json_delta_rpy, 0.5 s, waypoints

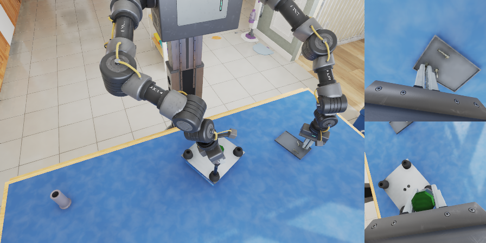R 596 -96 218, 2 42 -91, 100 -3 0, 32. L 567 395 20, 0 0 -100, -75 -66 0, 4. Base. Camera 981 -349 929, -63 18 -75, 31 95 -2

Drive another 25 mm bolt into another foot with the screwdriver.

{"right": {"position": {"x": -1.4, "y": -1.3, "z": -6.1}, "rotation": {"roll": -0.1, "pitch": -0.1, "yaw": 0.0}, "grip": 0.00}, "left": {"position": {"x": 0.8, "y": -4.3, "z": 1.1}, "rotation": {"roll": 0.0, "pitch": -0.1, "yaw": 0.0}, "grip": 0.08}}
